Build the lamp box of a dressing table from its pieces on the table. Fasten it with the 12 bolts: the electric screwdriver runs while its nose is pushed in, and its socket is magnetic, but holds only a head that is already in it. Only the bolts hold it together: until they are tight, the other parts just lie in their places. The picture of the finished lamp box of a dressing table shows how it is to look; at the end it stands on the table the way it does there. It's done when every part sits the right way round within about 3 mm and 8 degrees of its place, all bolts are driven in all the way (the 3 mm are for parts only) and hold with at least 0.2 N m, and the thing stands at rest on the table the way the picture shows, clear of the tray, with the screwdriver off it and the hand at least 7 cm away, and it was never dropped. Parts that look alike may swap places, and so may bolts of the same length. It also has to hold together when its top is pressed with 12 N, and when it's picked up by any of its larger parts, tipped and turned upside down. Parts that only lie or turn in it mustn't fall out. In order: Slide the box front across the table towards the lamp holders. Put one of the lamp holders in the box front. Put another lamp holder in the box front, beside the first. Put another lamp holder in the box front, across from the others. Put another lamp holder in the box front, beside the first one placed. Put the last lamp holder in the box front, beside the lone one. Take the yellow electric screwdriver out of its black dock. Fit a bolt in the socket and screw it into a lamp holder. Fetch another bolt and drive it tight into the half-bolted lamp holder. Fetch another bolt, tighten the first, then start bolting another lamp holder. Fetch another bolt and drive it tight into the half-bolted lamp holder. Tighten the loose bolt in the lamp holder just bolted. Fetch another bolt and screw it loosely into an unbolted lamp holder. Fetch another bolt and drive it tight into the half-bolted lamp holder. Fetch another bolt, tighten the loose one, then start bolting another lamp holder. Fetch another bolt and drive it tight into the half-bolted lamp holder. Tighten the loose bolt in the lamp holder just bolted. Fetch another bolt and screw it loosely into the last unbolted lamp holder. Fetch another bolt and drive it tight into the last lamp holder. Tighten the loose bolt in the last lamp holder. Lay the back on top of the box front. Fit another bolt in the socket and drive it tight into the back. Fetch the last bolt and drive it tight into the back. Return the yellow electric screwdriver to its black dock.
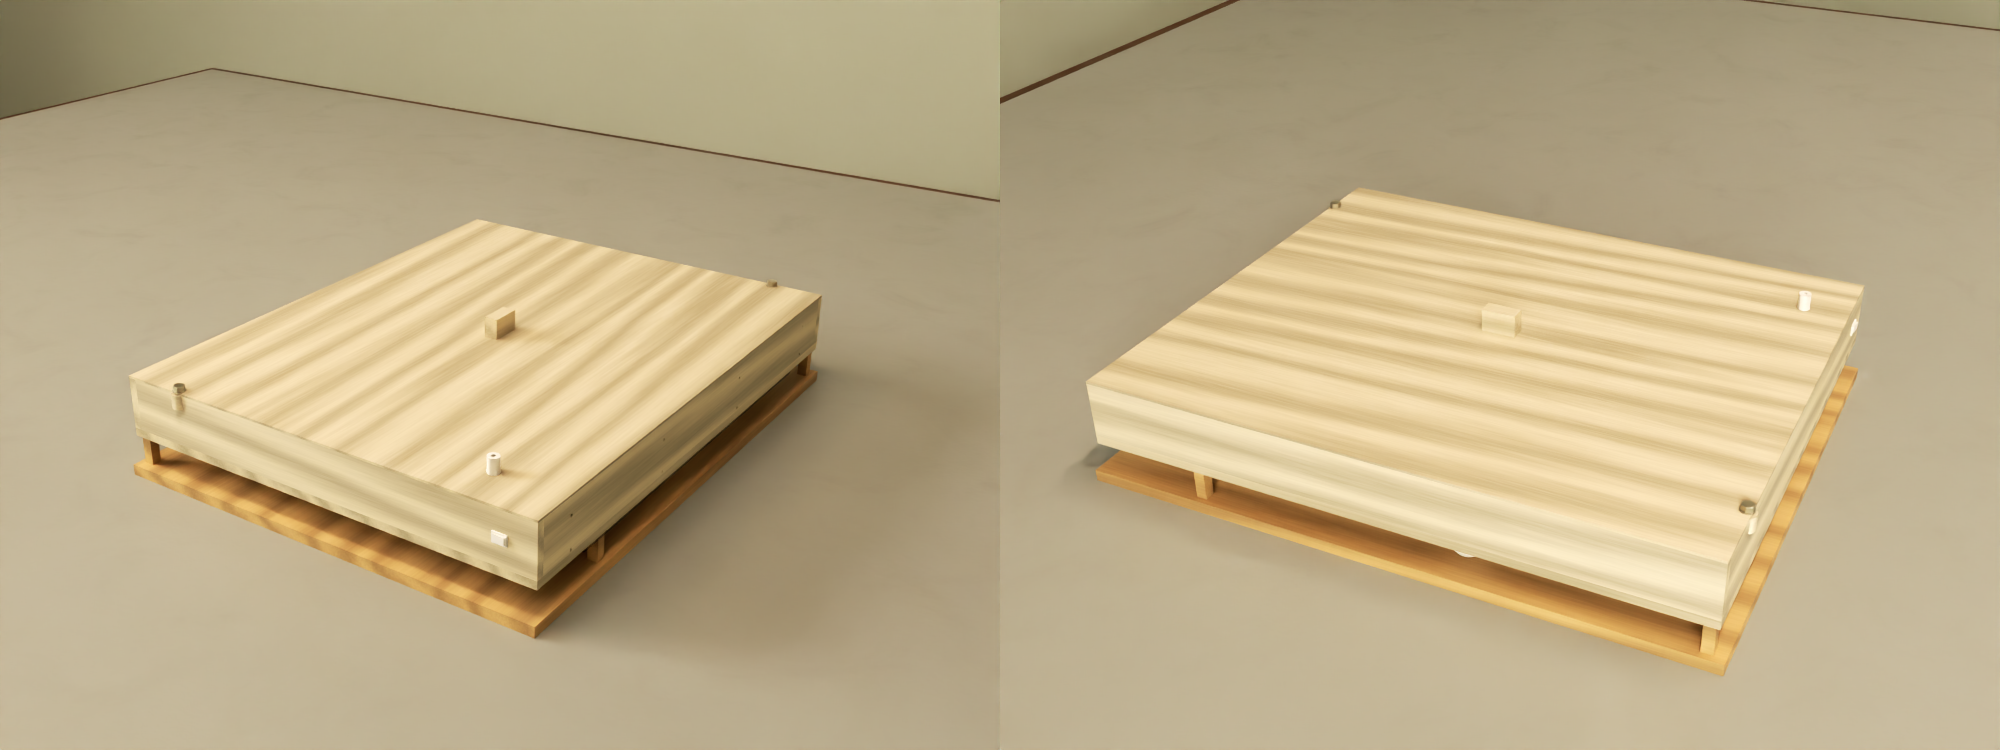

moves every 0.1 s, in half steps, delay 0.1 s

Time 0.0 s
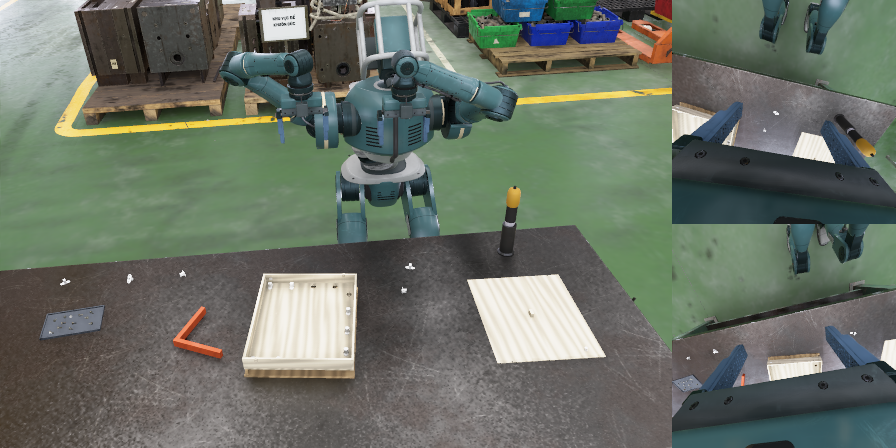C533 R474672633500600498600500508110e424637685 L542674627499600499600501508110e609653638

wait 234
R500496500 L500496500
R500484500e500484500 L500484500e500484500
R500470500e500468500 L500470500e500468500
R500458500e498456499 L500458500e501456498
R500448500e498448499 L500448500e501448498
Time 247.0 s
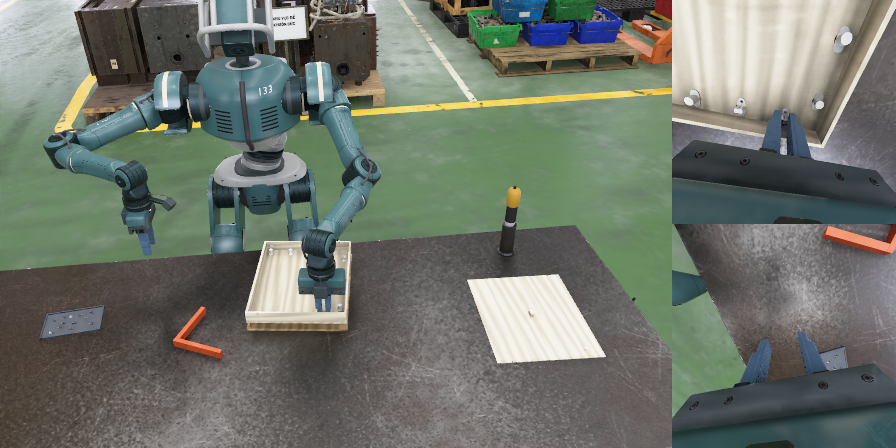C533 R372718572497600500507500400039e312666617 L485745532499600498600501494009e513686603

L498510499
L500500500
hold
hold
hold
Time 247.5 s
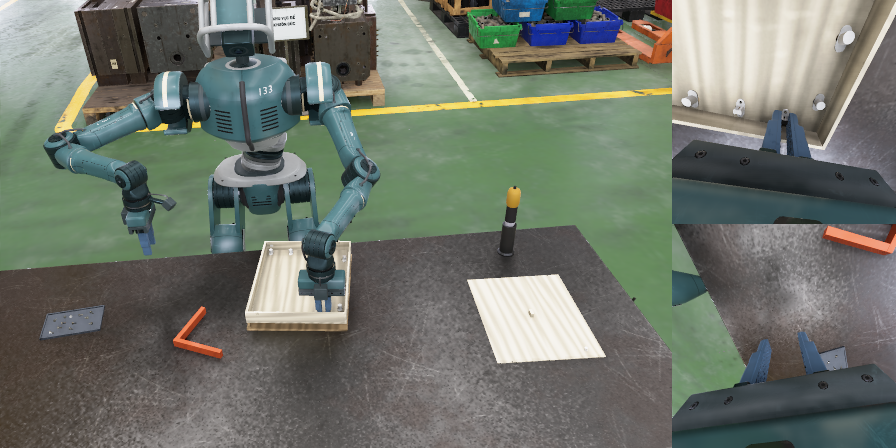C533 R372718572497600500507500400039e312666617 L485746532499600498600501494009e513687603

hold
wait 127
L500500500500500500514
L500500500500500500508
hold
hold
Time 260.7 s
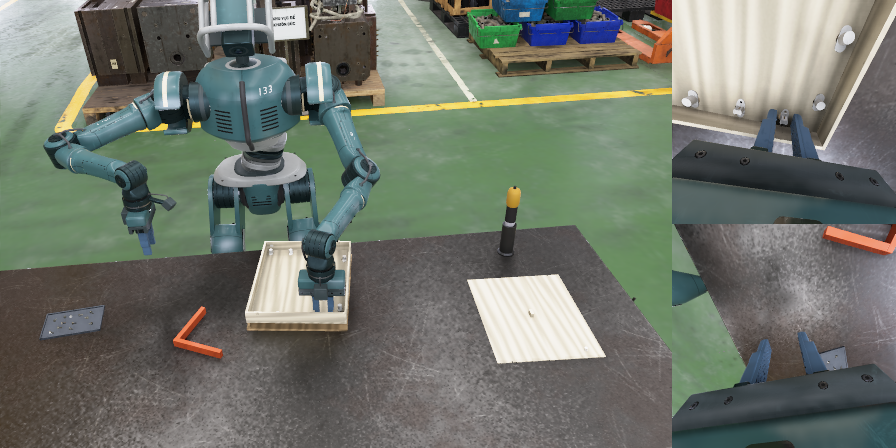C533 R372718572497600500507500400039e312666617 L485746532499600498600501494017e513687603

hold
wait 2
L500488500
L498472499
L501456503500498500500
L506448505500496500540
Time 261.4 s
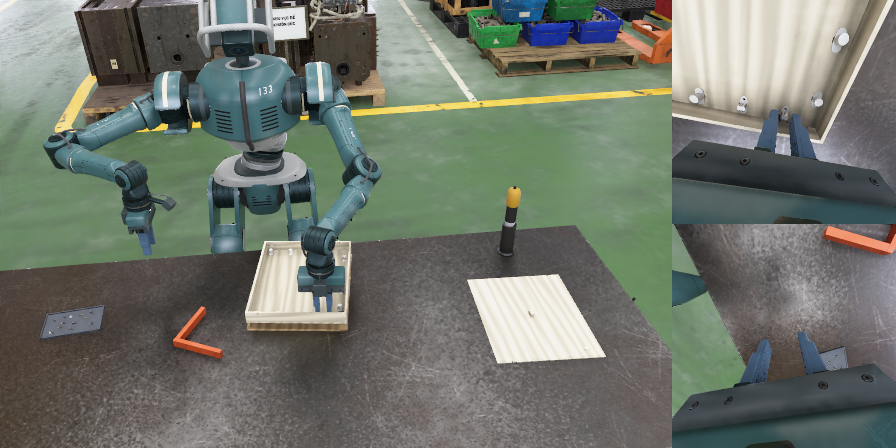C533 R372718572497600500507500400039e312666617 L485742532499600498600501494017e513686603

L523452512500482500540
L541462521500466500540
L558468532502450501536
L568468538502440501500
L575468537500434500500e557508538
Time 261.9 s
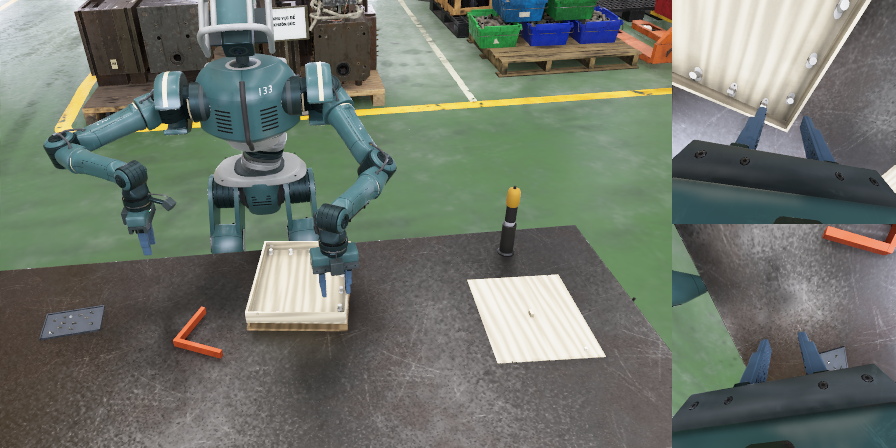C533 R372718572497600500507500400039e312666617 L495731538499600498597501524053e524684607

L579470539500434500500
L581468540500434500500
L580466541502432501500
L576468544502432501500e554484544
L574470545501434498500e557472546
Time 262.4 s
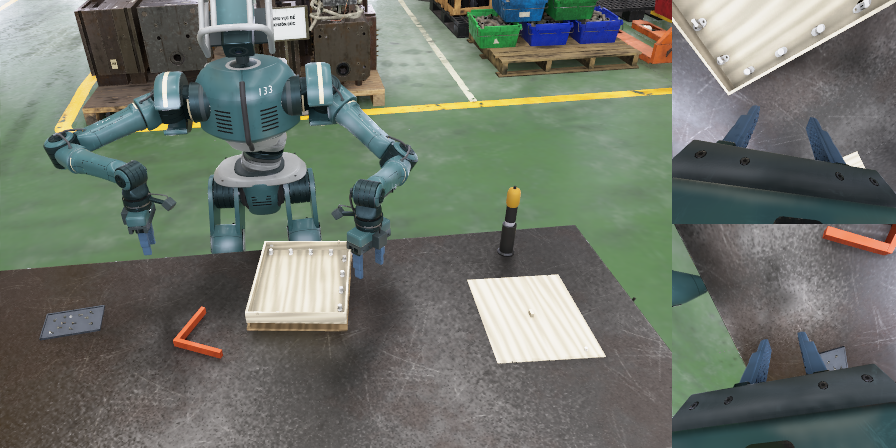C533 R372718572497600500507500400039e312666617 L517722548500600498564502577066e539684618

L575468546501434498500e557464547
L576466544502434501500
L574466543501432503500
L574468543500432500500
L575466541500434500500
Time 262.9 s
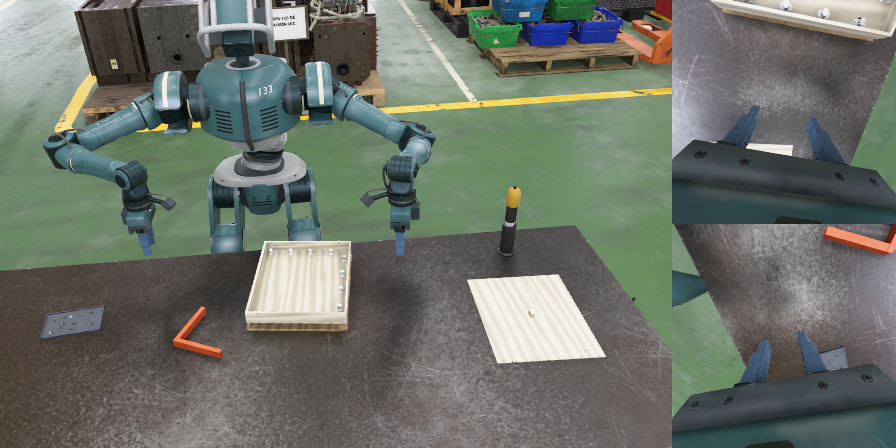C533 R372718572497600500507500400039e312666618 L538713561501600499506501600066e553677631

L576462540500434500500e533462544
L577464542502434501500
L576468544500434500500
L578470545500434500500
L582466542500432500500
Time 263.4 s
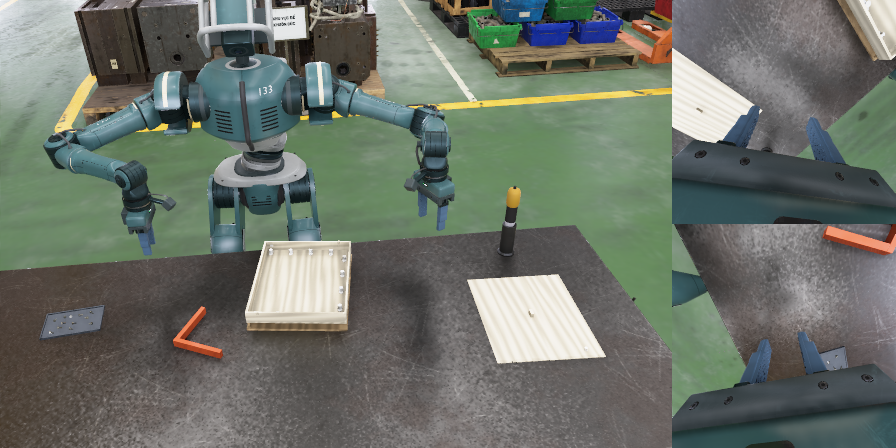C533 R372718572497600500507500400039e312666617 L559704572502600500446501584066e561669645

L580466541502434501500
L577470542503436499500
L578476545501446498500
L581480544498460499500
L582488547500476500500
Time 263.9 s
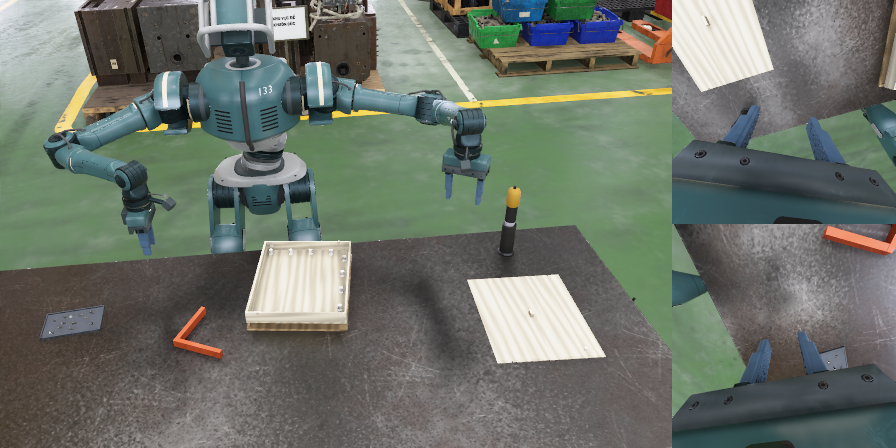C533 R372718572497600500507500400039e312666617 L581695585501600501409501542066e565662655

L582498550
L584502550
L589500551
L588500548
L583500543
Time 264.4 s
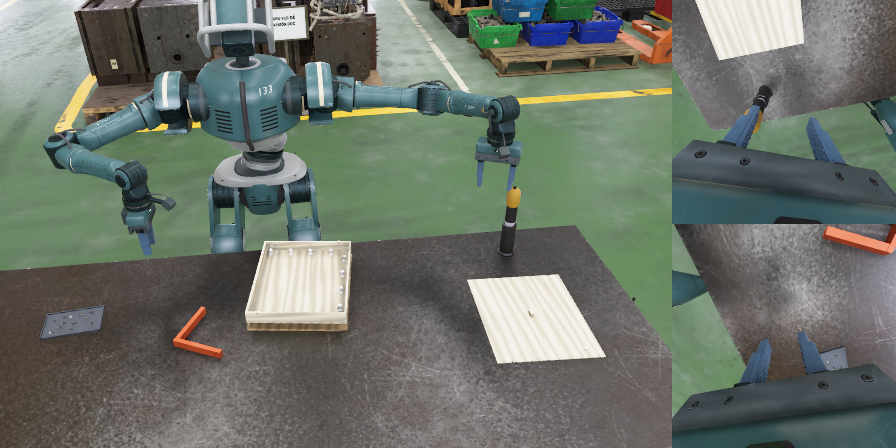C533 R372718572497600500507500400039e312666617 L605695599501600501406500535066e566657661

L567500532
L546502524
L523502512
hold
hold
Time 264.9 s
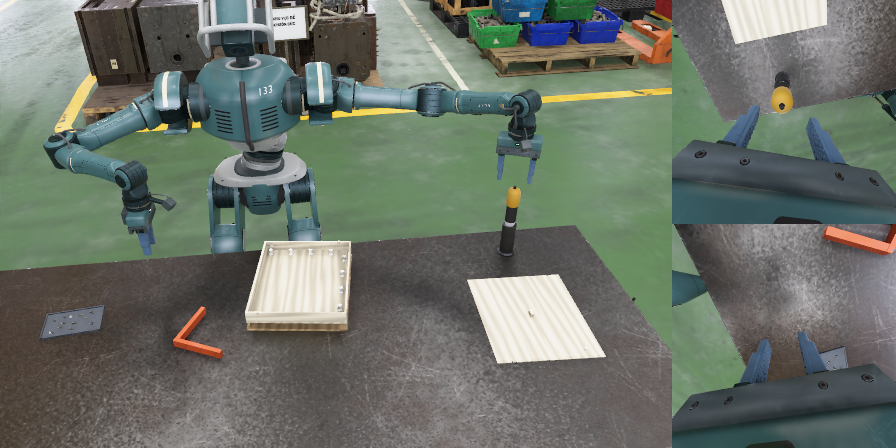C533 R372718572497600500507500400039e312666617 L618695606501600501406500535066e566658658

hold
hold
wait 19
L502508496
L504520493
L503538490
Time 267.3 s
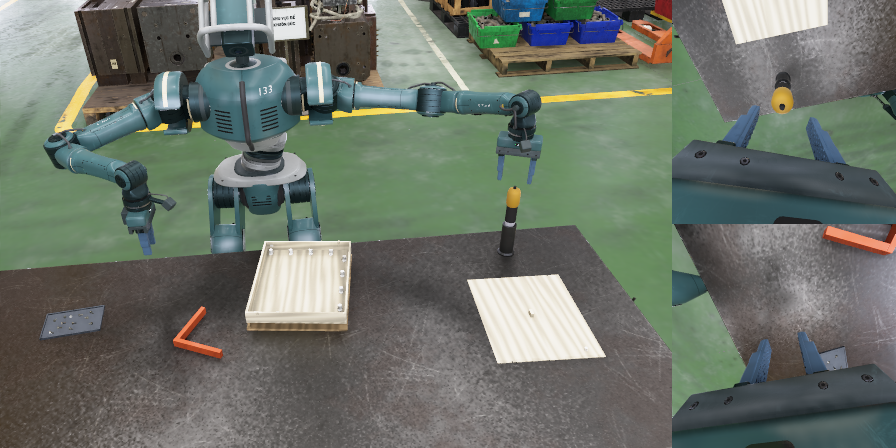C533 R372718572497600500507500400039e312666617 L618696605501600501406501535066e566658658

L503554490
L501564494
L499564497
L500560500
L500554500
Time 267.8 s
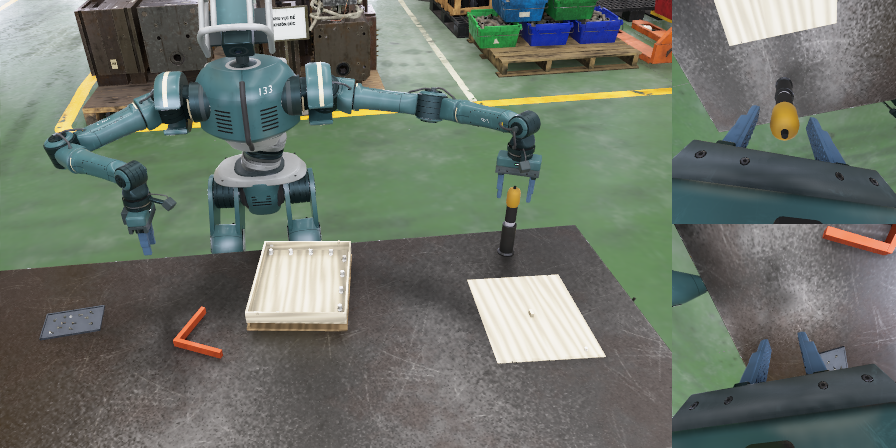C533 R372718572497600500507500400039e312666617 L618710603501600502406500535066e566661658

L500538500
L501518498
L501506498
hold
hold
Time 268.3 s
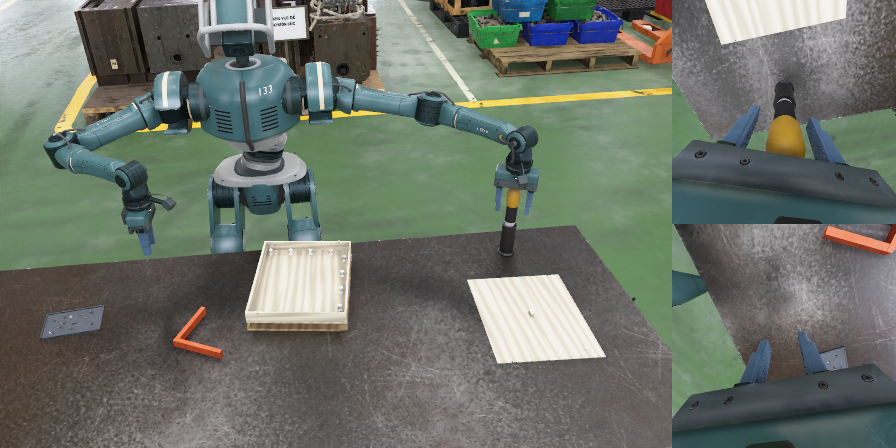C533 R372718572497600500507500400039e312666617 L618718603501600501406500535066e565664657

L500500500500500500460
L500500500500500500460
L500500500500500500460
L498500499500500500460
L498500499500500500460
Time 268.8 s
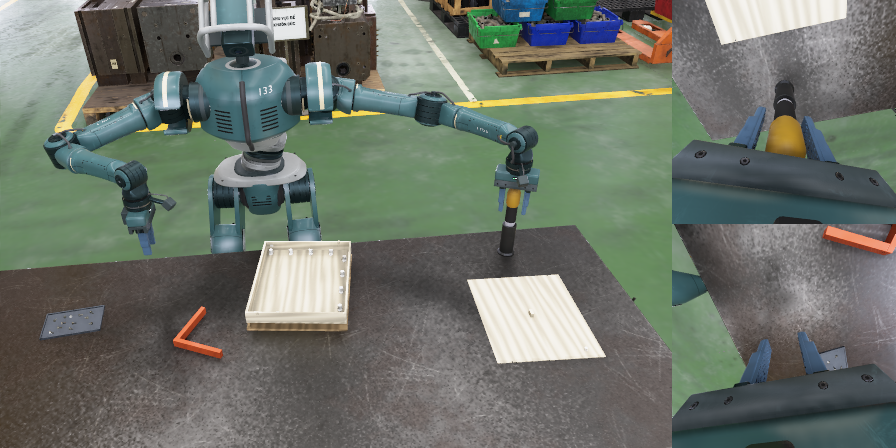C533 R372718572497600500507500400039e312666617 L618719603501600501406500535046e565664657

L500500500500500500463
hold
hold
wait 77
R500500500500502500496 L502492501
R499500497500504500500 L502480501
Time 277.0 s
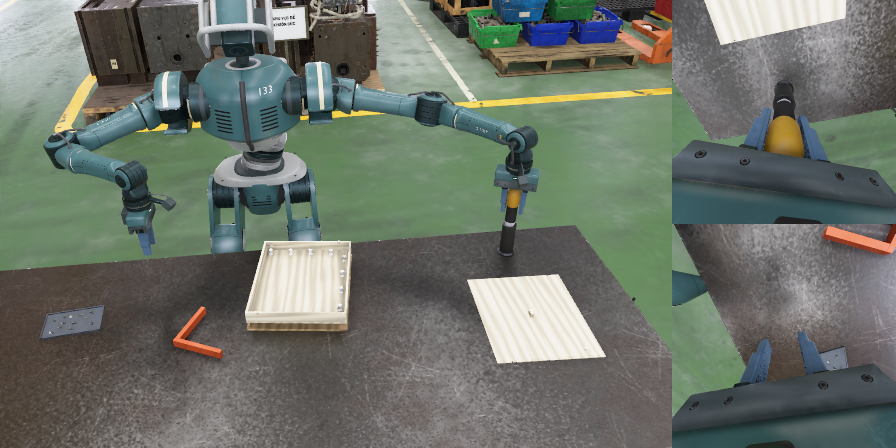C533 R372718572497600500507500400039e312666617 L618718603501600501406500535036e565664657

R496502495500508500496 L502458501
R492506494500512500496 L499434502
R489508490500516500496 L501420503
R489508490500518500496 L501414503
R489506490500520500496 L502412501
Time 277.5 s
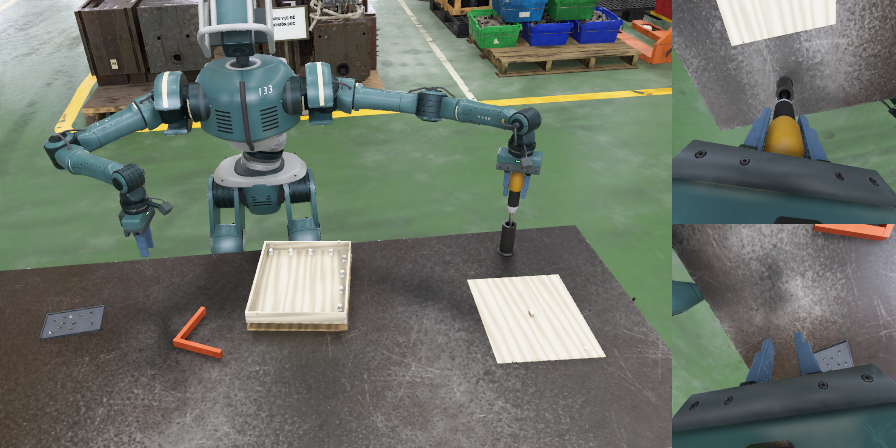C533 R370719570497600500497500400027e312666618 L619704604501600501406500535036e566660657

R489506490500520500496 L500410500
R489506490500518500496 L488418496
R490506488500518500496 L471436487
R490506488500518500496 L448460480
R490506488500518500496 L423484474
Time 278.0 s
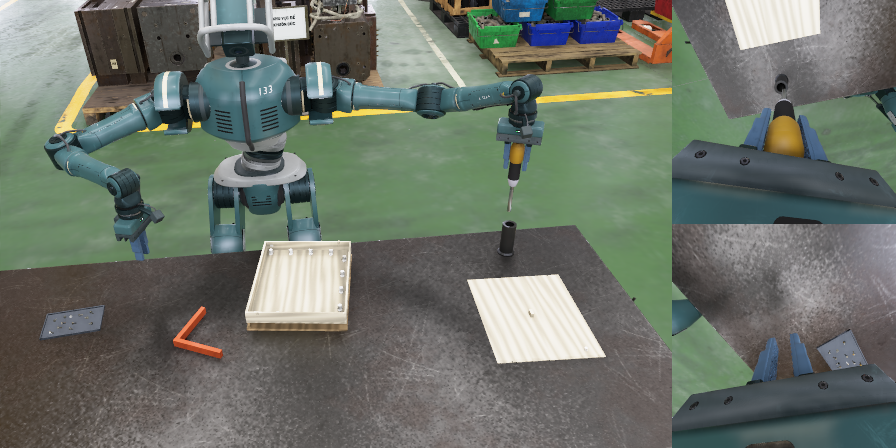C533 R368720567497600501479500402018e312667618 L614683602501600501406501535036e565656653

R490506488498520499496 L406498474
R490506488498520499496 L397500469
R488506489500518500496 L396500466
R489506490500518500500 L399502465
R489506490500518500500 L402504467
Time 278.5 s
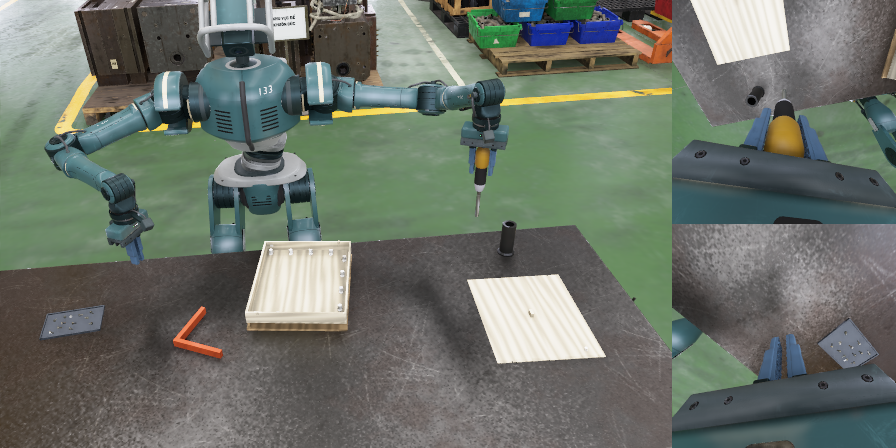C533 R365722564498600501462500408009e312668618 L589682593502600502406501535036e566657659

R490504488500518500500 L405504466
R490504488500518500500 L406504465
R491504491500518500500 L403506465e494506472
R491506491500520500500 L400508466e494496472
R489506490500520500500 L399506468e492494467
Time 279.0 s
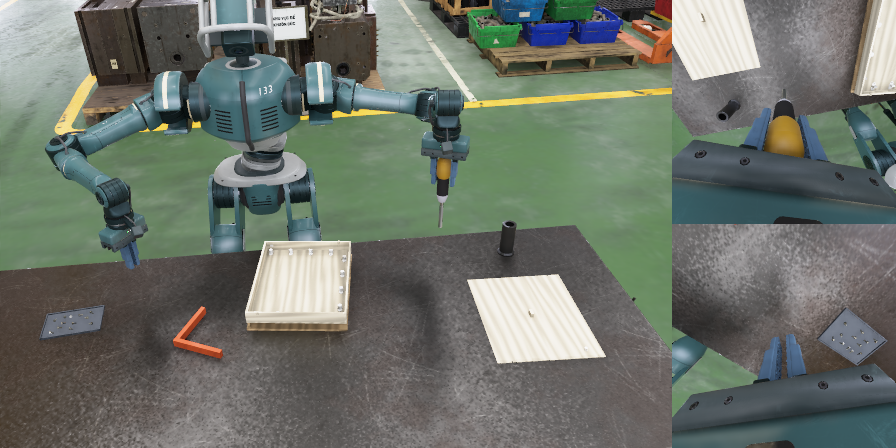C533 R362723561498600502446500416009e313668617 L563684584501600502406501535036e565660654

R489506490500518500500 L398504467497500501500e490498459
R490506488499518502500 L401500469e487492455
R489504490499518502500 L405498471e485486451
R489504490500518500500 L405498471e481482450
R488508489500520500500 L406502469e478484443
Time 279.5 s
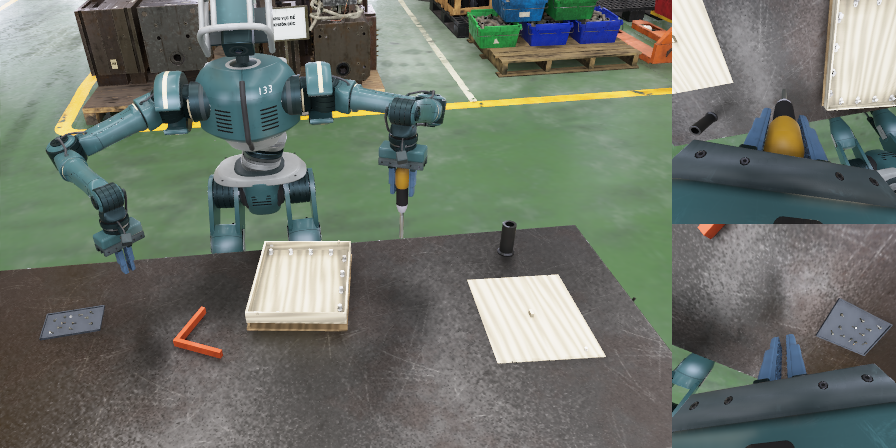C533 R360725558498600502432500427009e313668617 L536685576502600501406501535036e562658642

R489508490500518500500 L403504465e471482438
R491508491500518500500 L403502465e465484437
R492502489498518499500e501496498 L404500468e462478438
R491508491498518499500 L405504471e459478440
R489506490500520500500 L404502468
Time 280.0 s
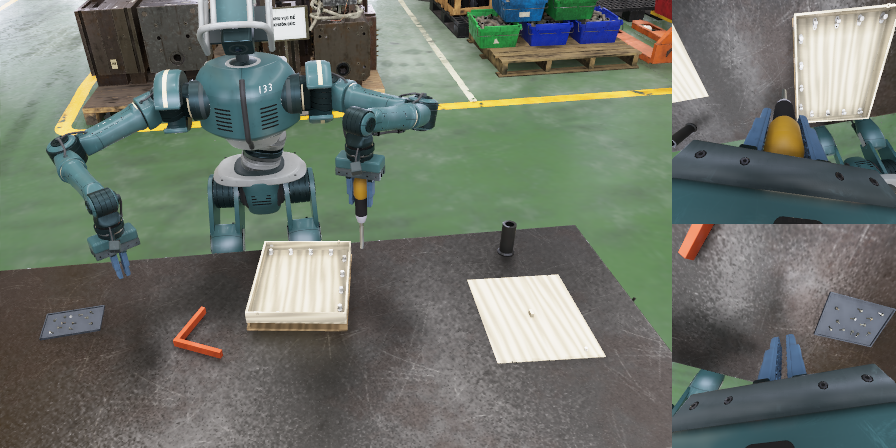C533 R357727555498600502420500440009e314668616 L510687567501600501406501535036e554653626

R489500487500520500500 L403498465
R490506488500518500500 L406506465
R490504488500518500500 L405504462
R490506488500518500500 L404502464
R489506490500518500500 L403500465
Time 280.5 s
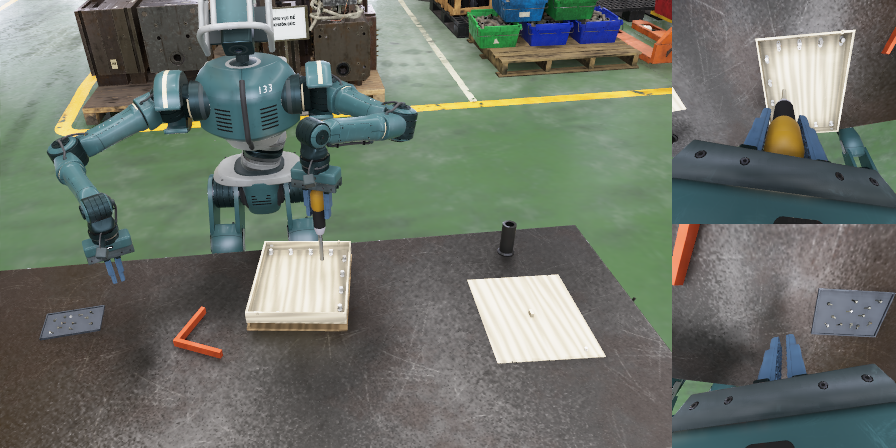C533 R354728552499600503411500455009e314669616 L484688557501600501406501535036e538651608

R489506490500518500500 L402500467
R491504491500518500500 L401500469
R491506491500520500500 L400500471
R491506491500520500500 L402500472
R491506491500518500500 L405502471
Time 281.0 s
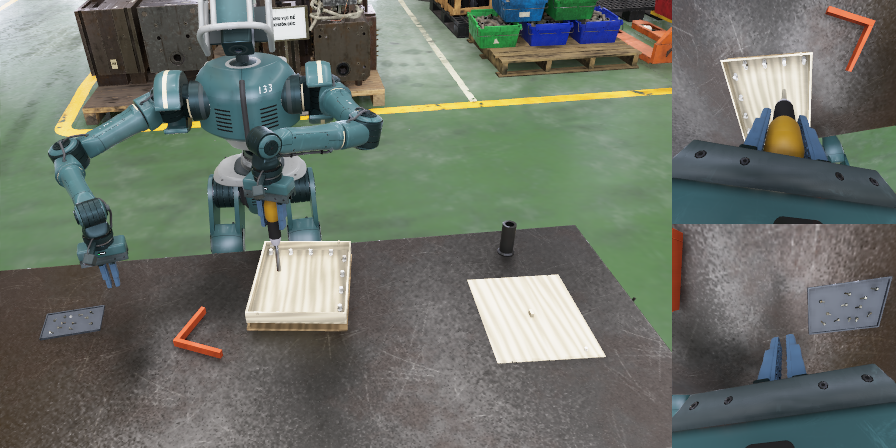C533 R352730549499600503404500472009e315670615 L457688548501600501406501535036e515650596

R491504491500514500500 L419502474
R495504493500510500500 L442500481
R497502496499506502500 L467498490
L488498496
L498498499
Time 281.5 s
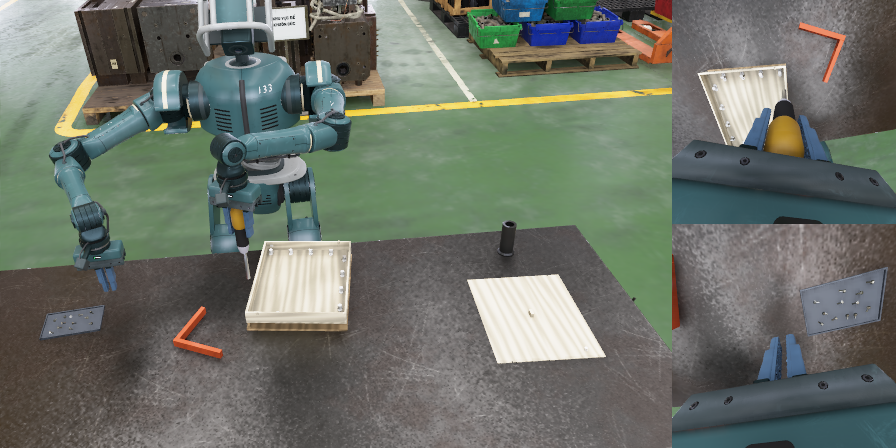C533 R350731547499600503402500482009e316670614 L441689543501600501406501535036e496648592

hold
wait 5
B500497500
B500491500
B500483500
B501476501
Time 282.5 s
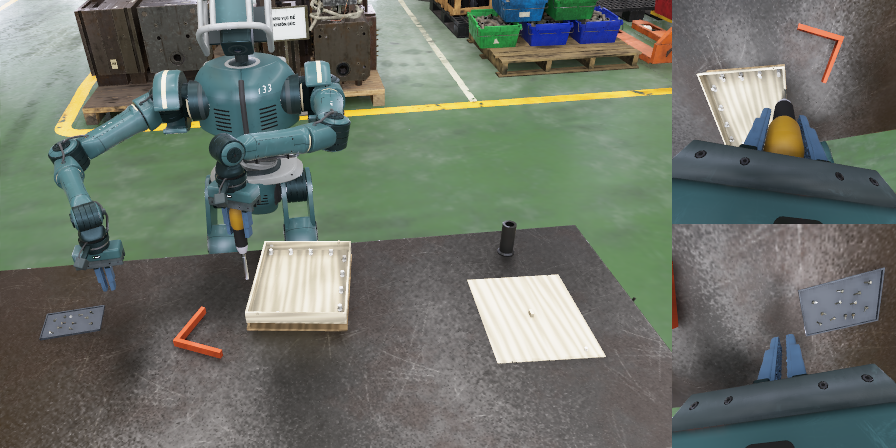C533 R349730547499600503402499482009e315670614 L440689542501600501406501535036e494648592

B501471501
B501469501
B500468501
B500468501
B501471500
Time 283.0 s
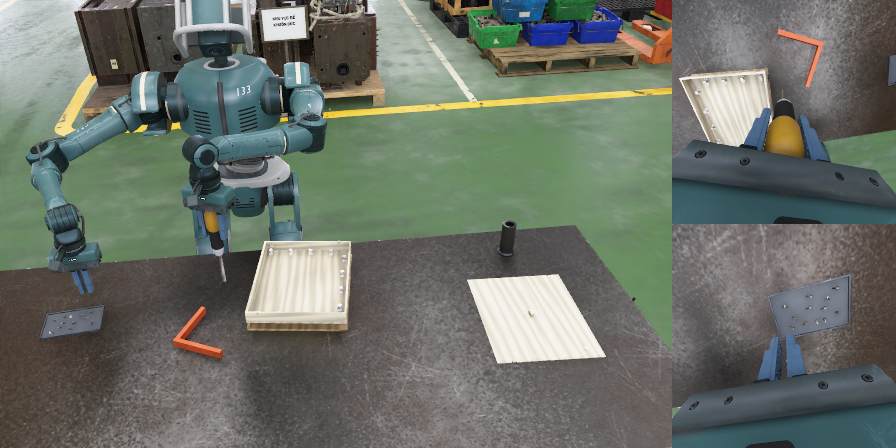C533 R334731546499600503402500481009e300670612 L424689541501600501406501535036e479648590

B501476500
B500482500
B500489501
R502498501
hold
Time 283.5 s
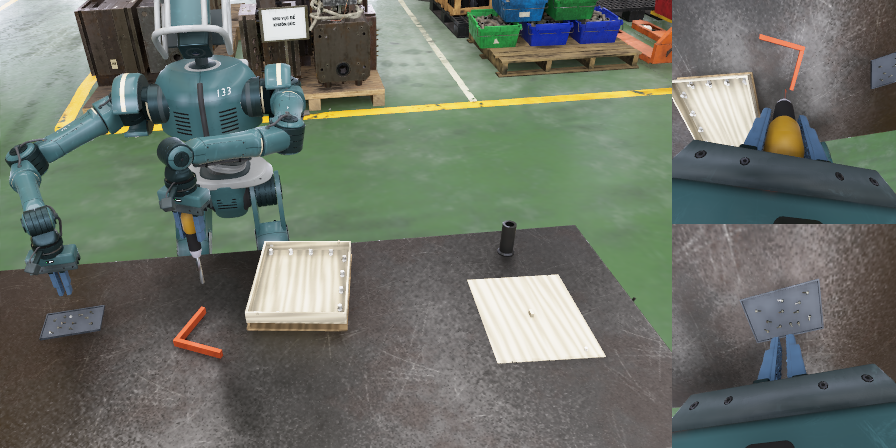C533 R322731544499600503402500481009e288670611 L412689540501600501406501535036e467648589

hold
hold
hold
hold
hold
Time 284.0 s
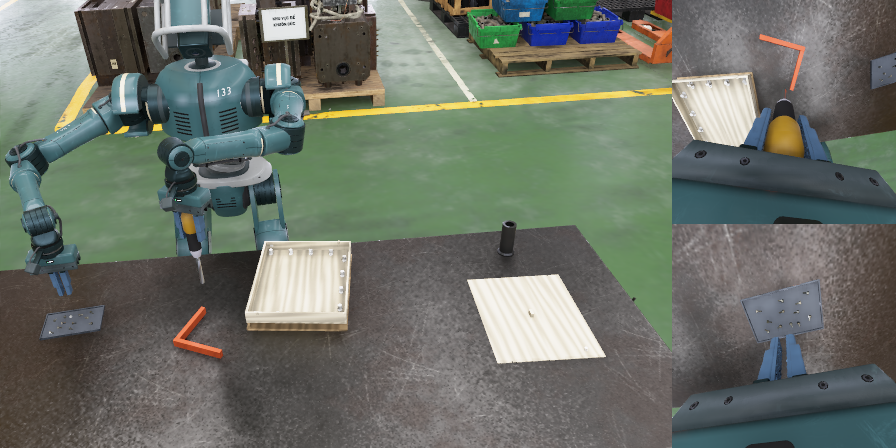C533 R323731544499600503402500481009e288670611 L413689540501600501406501534036e467648589

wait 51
R500500500500500500503
R495506502500502500503
R487514502500506500497
R473528504500512500500
R462540507500516500500
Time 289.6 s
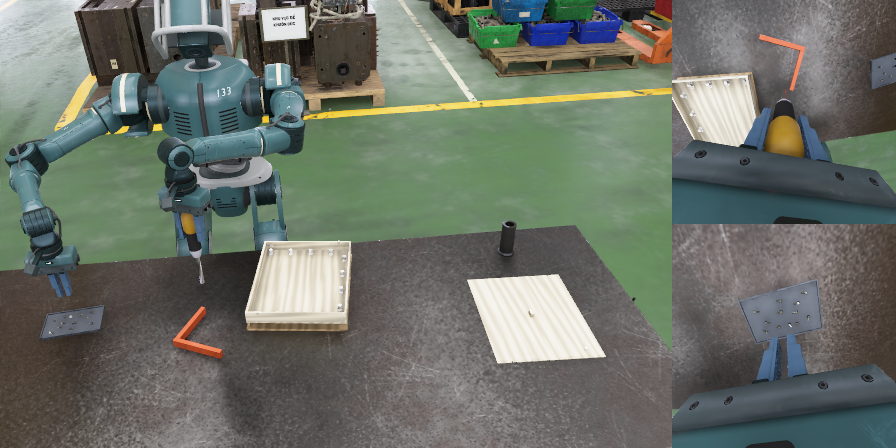C533 R321732544499600503401500483006e288671611 L413689540501600501406501534036e467648589

R458546507500518500500
R460544504500518500500
R465536502500514500500
R474524502500510500500
R487510502
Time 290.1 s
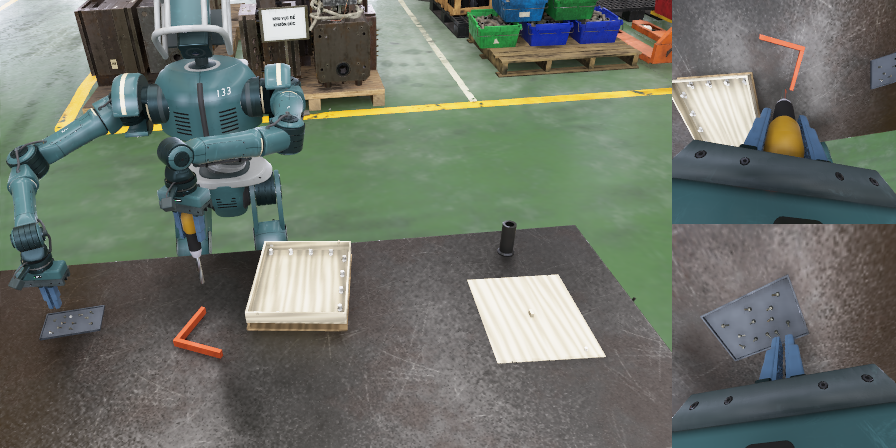C533 R311743546500600504400500498006e286673614 L413689540501600501406501534036e467648589

R495502502
R500500500
hold
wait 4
R500500500500502500500
hold
